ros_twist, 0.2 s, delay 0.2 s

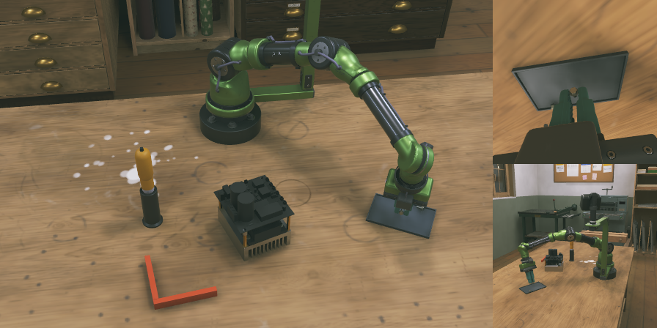R 412 354 44, -30 14 -94, -46 -89 1, 11. Camera 1372 -139 1070, -74 10 -66, 13 99 0

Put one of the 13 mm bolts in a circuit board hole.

twist: {linear: {x: -0.001, y: 0.001, z: -0.012}, angular: {x: 0.01, y: 0.03, z: -0.47}}
gripper: {position: 0.000}
